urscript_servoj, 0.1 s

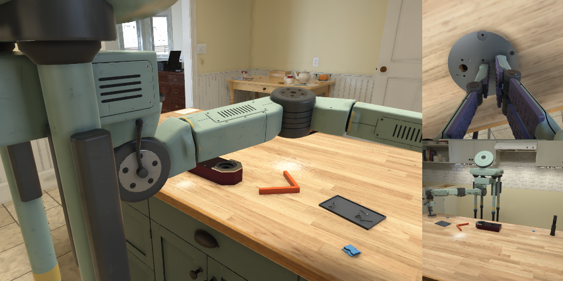R joints 12 97 98 71 80 85 -61, 655 -458 804, 0 0 -100, -35 -94 0, 7. Torso joints 621. Base. Camera -3 -406 1222, 69 65 -32, 68 -73 -1
servoj([0.2073, 1.6923, 1.7133, 1.2323, 1.4050, 1.4790, -1.0714])
rq_move(239)
set_torso([0.621])
set_base([0.000, 0.000, 0.0000])

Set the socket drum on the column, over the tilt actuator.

servoj([0.2041, 1.6973, 1.7098, 1.2350, 1.4017, 1.4831, -1.0710])
rq_move(255)
